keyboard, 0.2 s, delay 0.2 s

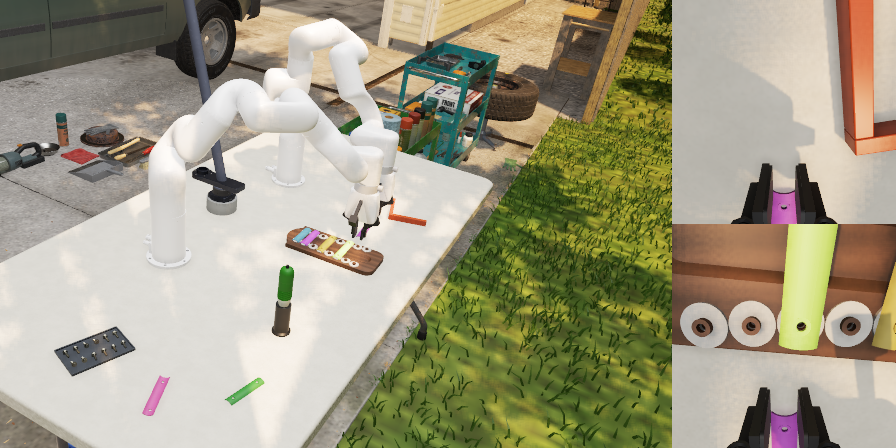R 196 972 1681, 0 100 0, -94 0 35, 20. L 254 972 1839, 0 100 0, 94 0 -35, 17. Camera 1010, 6 49 87, 99 -12 0

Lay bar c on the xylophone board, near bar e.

R> f4 w1 x13 L> f4 s1 x8
